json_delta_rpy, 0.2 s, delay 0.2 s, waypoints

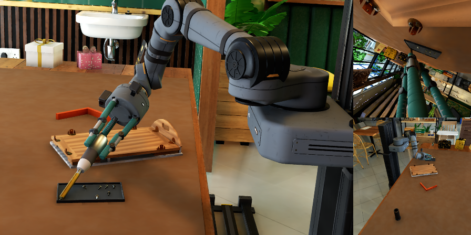R 516 -14 78, 37 81 -45, -43 -28 -86, 37. Base. Camera 337 1227 528, -1 -96 -28, -100 -1 6

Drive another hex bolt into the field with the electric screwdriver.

{"arm": {"position": {"x": -6.0, "y": -17.0, "z": 6.5}, "rotation": {"roll": 0.1, "pitch": 0.3, "yaw": -0.3}, "grip": 0.15}, "base": {"forward": 0.1, "left": 0.2, "turn_left": 0.0}}
